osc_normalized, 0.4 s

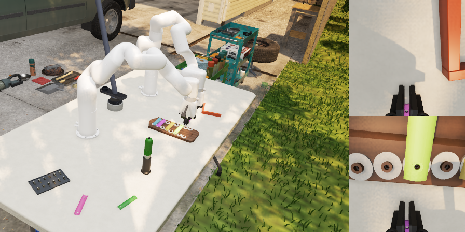R 457 112 25, 0 -1 -100, -99 -12 0, 5. L 437 268 28, -1 1 -100, 99 13 -1, 6. Camera 1058 -1475 1010, -35 80 -49, 88 46 12

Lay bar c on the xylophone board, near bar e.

[0.032, -0.101, 0.153, 0.001, -0.001, -0.013, 0.84, 0.038, -0.099, 0.156, -0.006, -0.003, -0.007, 0.82]
